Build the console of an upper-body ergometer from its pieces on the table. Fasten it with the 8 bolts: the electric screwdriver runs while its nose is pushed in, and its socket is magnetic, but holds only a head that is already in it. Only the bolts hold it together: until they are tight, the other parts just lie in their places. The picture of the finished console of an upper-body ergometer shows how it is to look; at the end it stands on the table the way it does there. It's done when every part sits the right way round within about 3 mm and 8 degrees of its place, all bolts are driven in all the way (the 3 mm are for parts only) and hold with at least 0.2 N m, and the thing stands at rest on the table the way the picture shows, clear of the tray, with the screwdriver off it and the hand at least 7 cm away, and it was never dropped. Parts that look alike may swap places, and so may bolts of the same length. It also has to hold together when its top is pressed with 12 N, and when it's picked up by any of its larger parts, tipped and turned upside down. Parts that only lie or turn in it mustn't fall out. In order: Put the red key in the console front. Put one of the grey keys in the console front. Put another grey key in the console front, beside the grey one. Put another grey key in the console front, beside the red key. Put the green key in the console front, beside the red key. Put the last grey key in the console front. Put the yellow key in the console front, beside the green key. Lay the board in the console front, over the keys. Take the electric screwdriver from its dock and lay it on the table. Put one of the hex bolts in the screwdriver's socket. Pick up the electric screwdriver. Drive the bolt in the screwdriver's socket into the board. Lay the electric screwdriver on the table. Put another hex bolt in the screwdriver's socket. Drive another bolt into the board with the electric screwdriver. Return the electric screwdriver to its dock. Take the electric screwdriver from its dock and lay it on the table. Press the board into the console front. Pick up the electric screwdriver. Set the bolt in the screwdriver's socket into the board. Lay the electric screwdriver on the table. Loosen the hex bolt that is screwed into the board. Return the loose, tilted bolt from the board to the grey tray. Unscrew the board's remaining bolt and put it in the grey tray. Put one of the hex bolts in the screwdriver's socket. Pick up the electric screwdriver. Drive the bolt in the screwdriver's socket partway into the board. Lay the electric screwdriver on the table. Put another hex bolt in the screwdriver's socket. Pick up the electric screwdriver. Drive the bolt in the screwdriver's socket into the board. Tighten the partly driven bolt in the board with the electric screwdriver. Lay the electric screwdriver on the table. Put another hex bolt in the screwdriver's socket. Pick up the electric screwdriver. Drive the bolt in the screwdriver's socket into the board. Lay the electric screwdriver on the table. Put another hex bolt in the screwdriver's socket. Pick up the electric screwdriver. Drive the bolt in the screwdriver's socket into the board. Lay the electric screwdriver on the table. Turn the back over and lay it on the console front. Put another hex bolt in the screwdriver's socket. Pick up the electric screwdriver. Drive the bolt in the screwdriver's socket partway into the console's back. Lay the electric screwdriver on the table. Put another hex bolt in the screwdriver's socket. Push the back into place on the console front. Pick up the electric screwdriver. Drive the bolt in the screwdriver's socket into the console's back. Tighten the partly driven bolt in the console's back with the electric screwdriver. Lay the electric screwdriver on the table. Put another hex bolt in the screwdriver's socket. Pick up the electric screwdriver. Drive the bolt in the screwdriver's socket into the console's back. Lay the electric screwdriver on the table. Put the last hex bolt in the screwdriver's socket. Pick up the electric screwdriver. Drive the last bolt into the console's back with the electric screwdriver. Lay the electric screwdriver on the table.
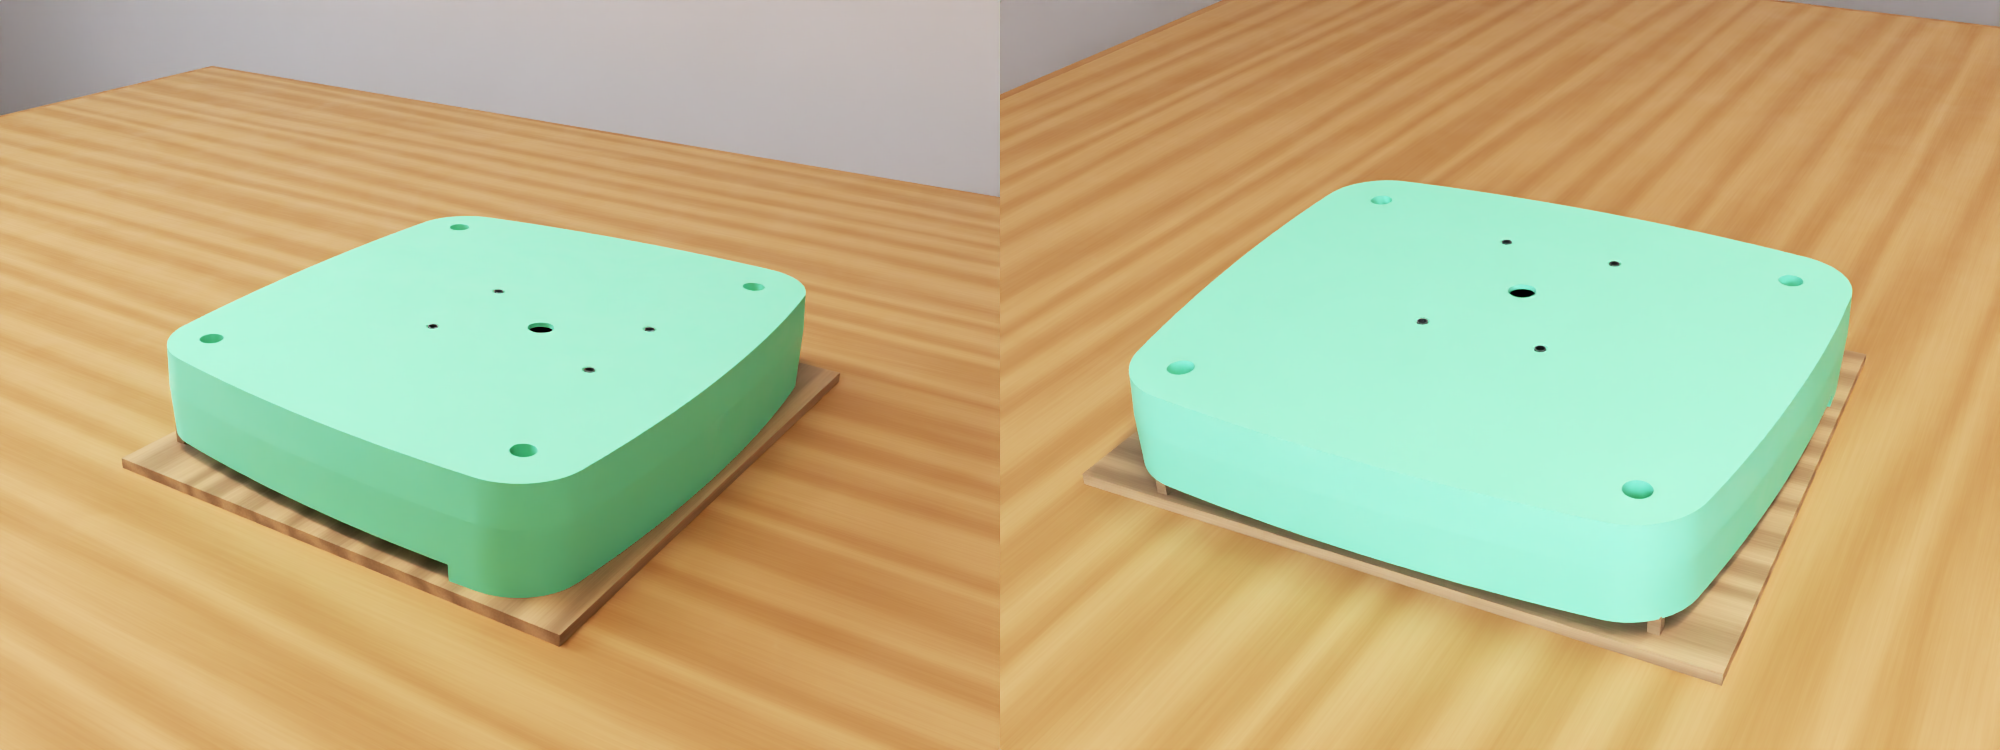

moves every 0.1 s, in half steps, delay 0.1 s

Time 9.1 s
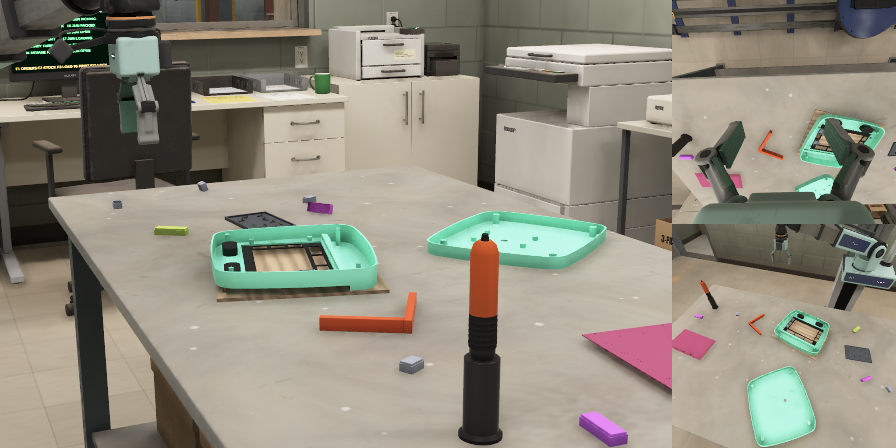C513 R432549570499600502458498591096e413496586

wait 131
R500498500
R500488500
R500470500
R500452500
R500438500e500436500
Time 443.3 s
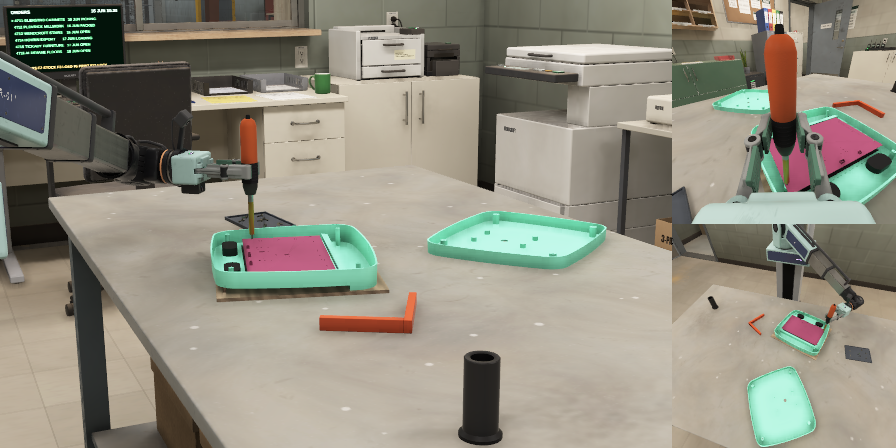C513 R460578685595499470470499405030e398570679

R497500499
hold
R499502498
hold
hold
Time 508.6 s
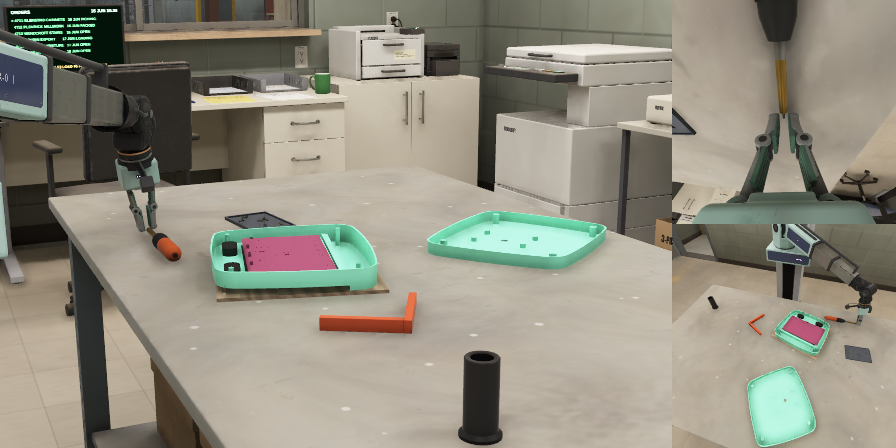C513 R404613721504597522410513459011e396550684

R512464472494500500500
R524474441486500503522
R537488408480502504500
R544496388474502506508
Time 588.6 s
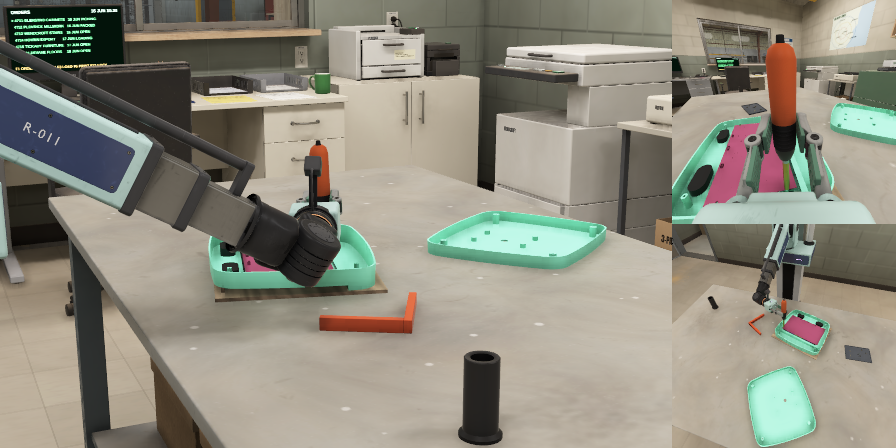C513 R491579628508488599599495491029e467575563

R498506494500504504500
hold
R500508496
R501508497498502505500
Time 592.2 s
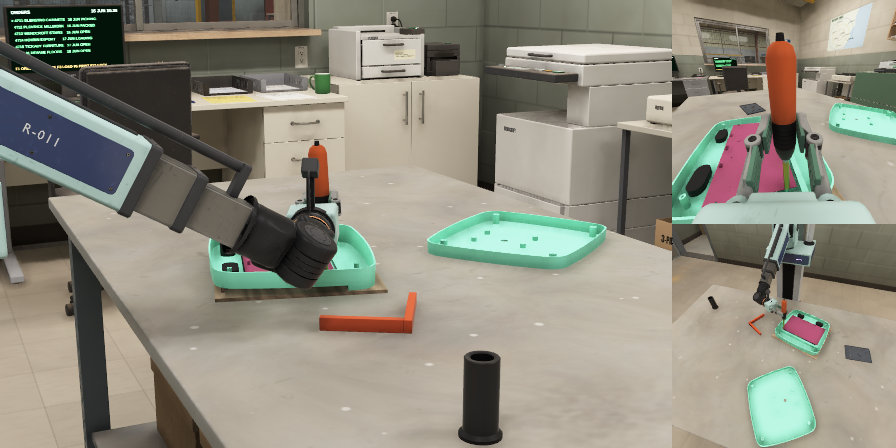C513 R490580628510487599599494490029e466575563

hold
hold
hold
hold
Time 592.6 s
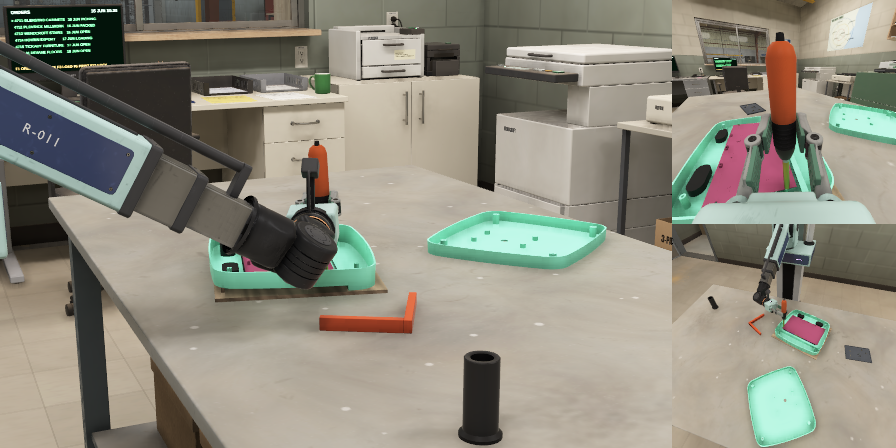C513 R491580628510487599599494489029e466575563

hold
hold
R500506496
hold
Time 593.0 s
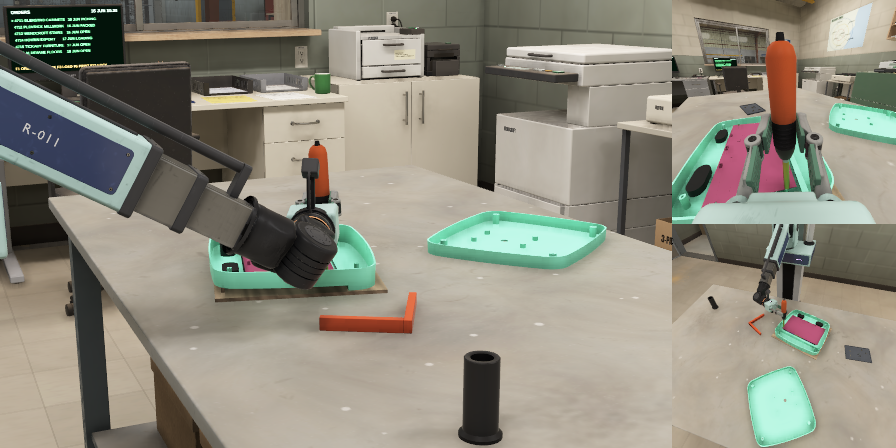C513 R490580628510487599599494490029e466575563

hold
hold
hold
hold
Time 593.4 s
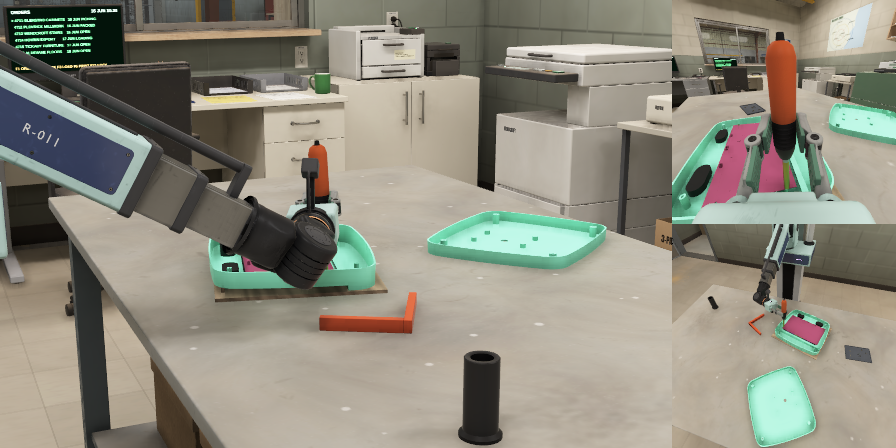C513 R491580628510487599599494489029e466575563

hold
hold
hold
hold
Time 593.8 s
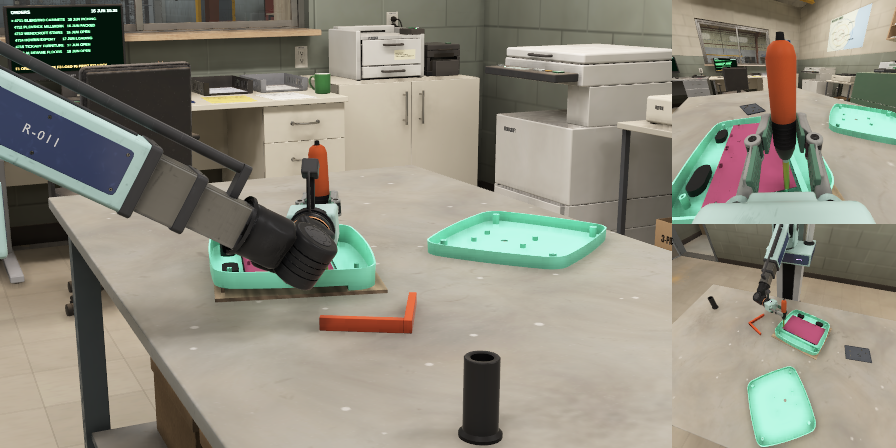C513 R490580628509487599599494490029e466575563

hold
hold
hold
hold
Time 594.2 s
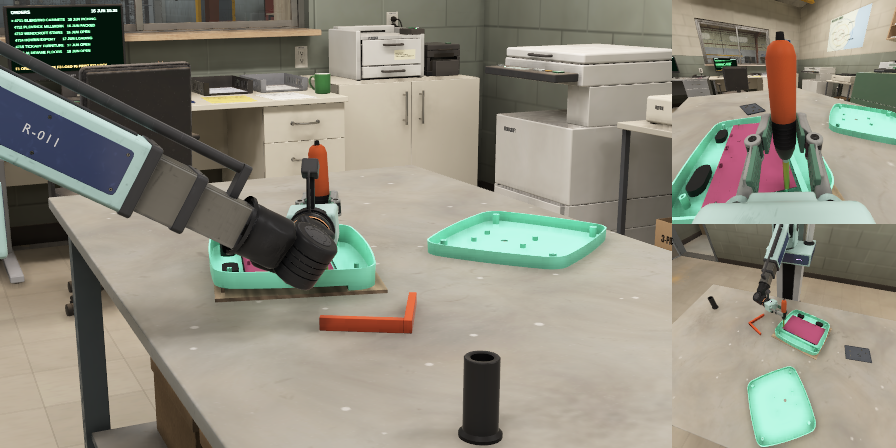C513 R490580628510487599599494490029e466575563

hold
hold
hold
hold
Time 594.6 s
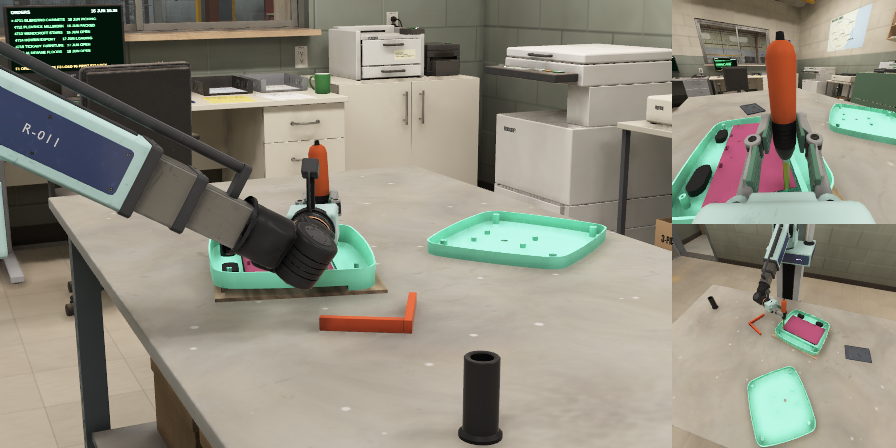C513 R491580628510487599599494490029e466575563

hold
hold
hold
hold
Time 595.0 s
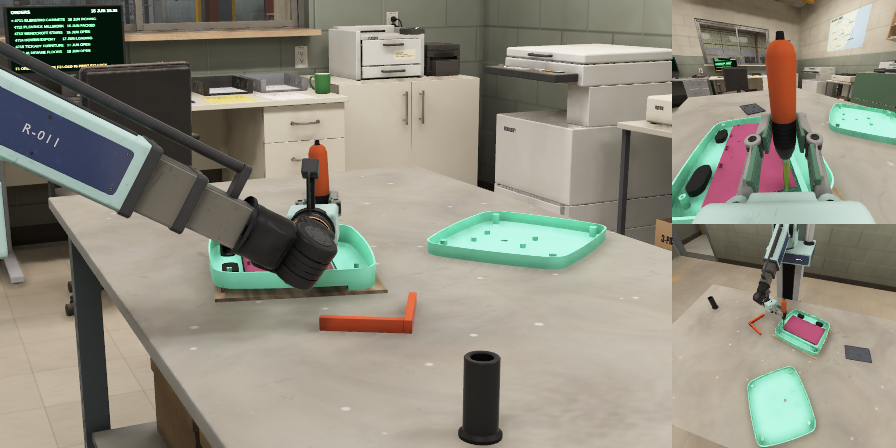C513 R490580628510487599599494490029e466575563

hold
hold
hold
hold
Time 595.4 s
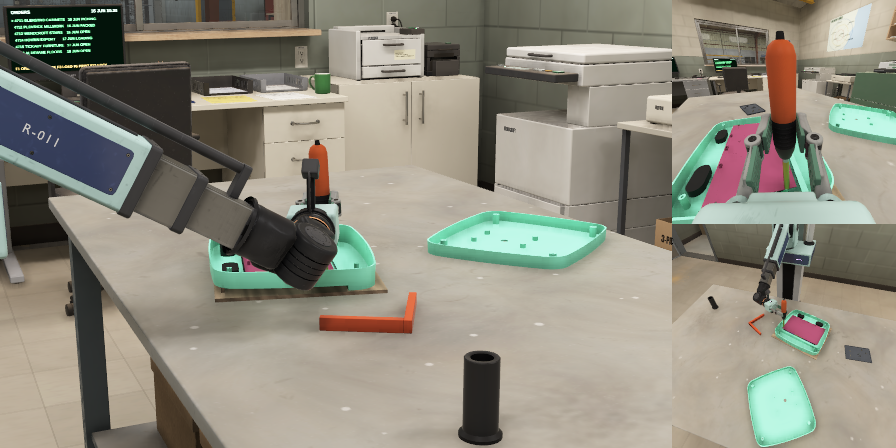C513 R491580628510487599599494489029e466575563

hold
hold
hold
R499504496
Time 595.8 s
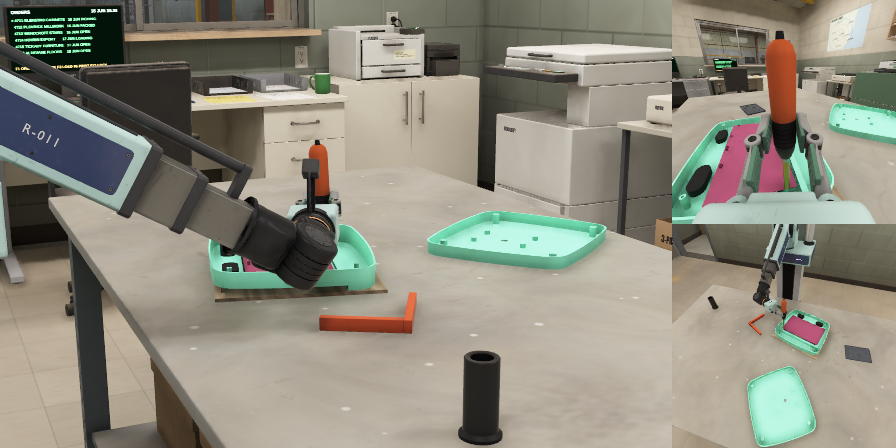C513 R491580628510487599599494490029e466575563

R499502498497500503500
R497500499
R497500499494500502500
R498498501494500502500
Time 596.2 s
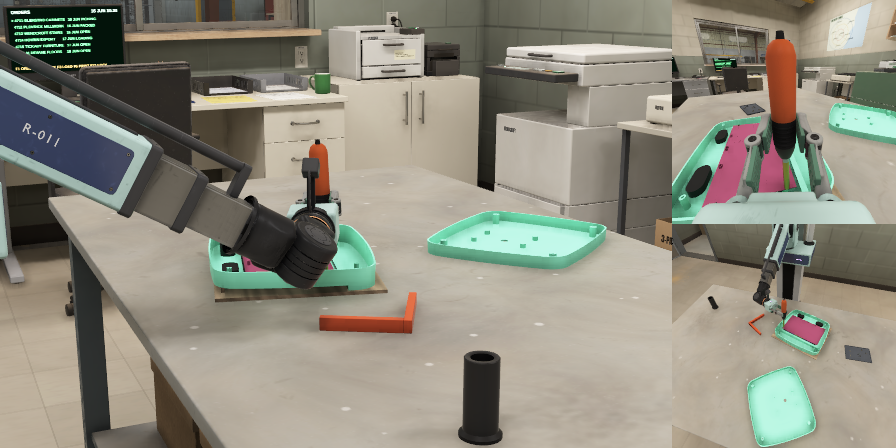C513 R490579628510487599599494489029e466575563

R498496501494500502500
R498496501494496502500
R497496499496490501500
R499496498496484501500
